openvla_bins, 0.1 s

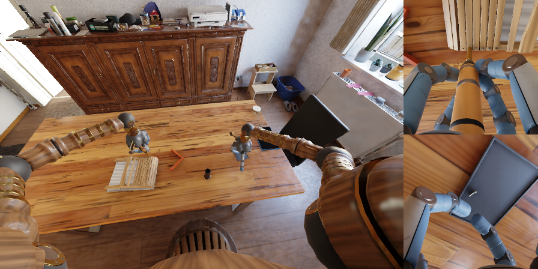R 288 146 1098, 0 62 79, 100 3 -3, 9, tips 0 -14 163, 146 0 157, 0 14 163, -144 0 159. L -391 96 957, -1 60 80, -68 59 -45, 16, tips 0 22 179, 18 -17 176, -12 -13 175, -15 11 176. Base. Camera 992, 0 -61 -79

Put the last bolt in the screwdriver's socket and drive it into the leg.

128 128 128 128 128 128 11 128 128 128 128 128 128 128 128 128 128 128 128 128 128 128 128 128 128 1 128 128 128 128 128 128 128 128 128 128 128 128 128 128 128
